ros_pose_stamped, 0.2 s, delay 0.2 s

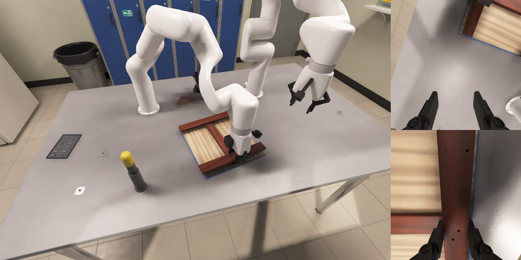R 522 22 48, 1 0 -100, 98 19 1, 40. L 468 300 220, 0 0 -100, -87 -49 0, 60. Camera 940 -231 658, -69 14 -71, 22 98 -2
right_pose: {position: {x: 0.5221, y: 0.0222, z: 0.0476}, orientation: {x: 0.637, y: 0.771, z: 0.002, w: 0.004}}
right_gripper: {position: 0.0400}
left_pose: {position: {x: 0.4681, y: 0.2999, z: 0.2200}, orientation: {x: 0.865, y: -0.503, z: -0.001, w: 0.002}}
left_gripper: {position: 0.0600}

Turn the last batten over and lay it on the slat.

right_pose: {position: {x: 0.5220, y: 0.0257, z: 0.0459}, orientation: {x: 0.637, y: 0.771, z: 0.002, w: 0.004}}
right_gripper: {position: 0.0304}
left_pose: {position: {x: 0.4681, y: 0.2999, z: 0.2201}, orientation: {x: 0.864, y: -0.503, z: -0.001, w: 0.002}}
